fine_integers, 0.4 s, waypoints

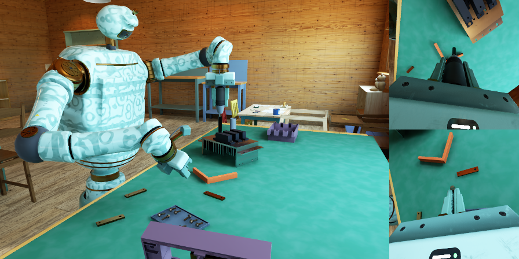R 503 -192 105, 11 67 -74, 96 -27 -10, 4. L 507 126 282, 0 1 -100, 97 23 0, 37. Base. Camera 880 -937 445, -40 88 -23, 91 41 -1
50289,-19212,10487,-20429,-14926,-7057,356,50720,12613,28193,-19509,-24593,-74,3729,0,0,0

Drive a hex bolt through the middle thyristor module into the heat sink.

49805,-12782,13876,-16830,-13428,-10434,11,49291,3753,29424,-20827,-23548,87,2730,-21,-26,1
